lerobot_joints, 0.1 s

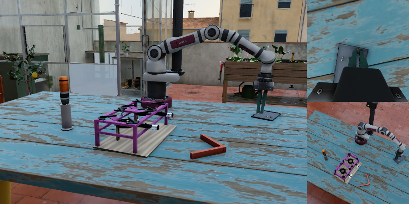R joints -85 65 56 -31 74 87, 83 523 36, 16 -6 -99, -30 -95 1, 6. Camera 1343 339 364, -94 -25 -24, -26 97 1
{"j1.pos": -85.2, "j2.pos": 64.6, "j3.pos": 56.1, "j4.pos": -31.3, "j5.pos": 73.9, "j6.pos": 87.1, "grip.pos": 8}

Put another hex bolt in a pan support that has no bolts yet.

{"j1.pos": -81.0, "j2.pos": 60.7, "j3.pos": 61.3, "j4.pos": -31.0, "j5.pos": 77.2, "j6.pos": 74.0, "grip.pos": 0}
